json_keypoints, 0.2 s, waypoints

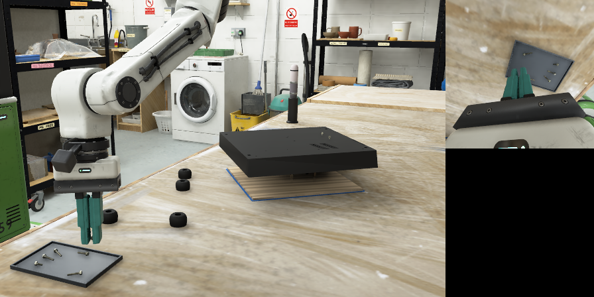R 628 -303 54, 8 -11 -99, -82 -57 0, 6. Base. Camera 1128 -802 375, -45 85 -26, 88 47 0
{"arm": {"points": [618.4, -288.9, 173.3, 639.2, -295.2, 54.6, 617.7, -310.0, 54.4]}, "base": [0.0, 0.0, 0.000]}

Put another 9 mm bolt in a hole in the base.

{"arm": {"points": [634.5, -229.3, 188.5, 668.2, -249.2, 74.7, 653.4, -263.2, 74.6]}, "base": [0.1, 0.0, 0.000]}
